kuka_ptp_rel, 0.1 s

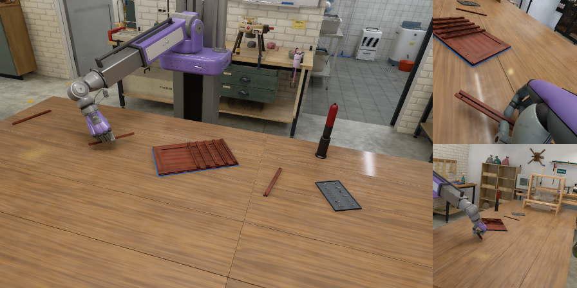R joints 19 75 188 34 -81 -67, 654 -93 24, -35 12 -93, 65 74 -15, 0, tips 18 36 104, 19 58 103, 7 33 76, -8 29 69, -17 31 61. Torso joints 655. Base. Camera 1568 569 663, -83 -20 -52, -26 96 5

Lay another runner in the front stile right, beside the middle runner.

GRIP(0.2)
